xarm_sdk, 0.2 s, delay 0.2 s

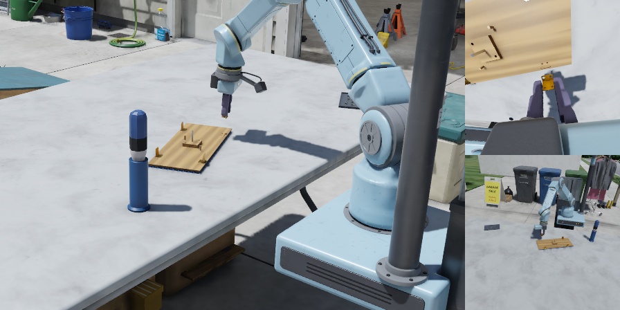R 623 -205 79, 6 2 -100, 39 -92 1, 17. Base. Camera -468 1252 680, 55 -75 -37, -80 -60 4
arm.set_servo_cartesian([623.2, -205.5, 78.7, 179.6, -3.7, 22.8])
arm.set_gripper_position(197)
base.move(0.0, 0.0, 0.0)

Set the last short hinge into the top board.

arm.set_servo_cartesian([623.6, -203.7, 74.5, 179.6, -3.7, 22.8])
arm.set_gripper_position(129)
base.move(0.1, -0.1, 0.0)
